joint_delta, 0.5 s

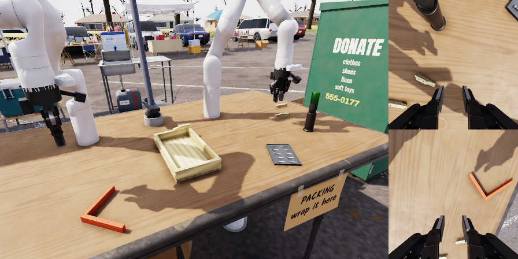R joints -2 16 3 109 -1 55 108, 429 -360 202, 0 0 -100, 98 22 0, 33. L joints -67 22 -27 118 14 43 23, 305 577 137, 0 -1 -100, 14 -99 1, 35. Camera 1073 -218 460, -83 35 -43, 41 91 -4

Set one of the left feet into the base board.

L513540618495470441299500
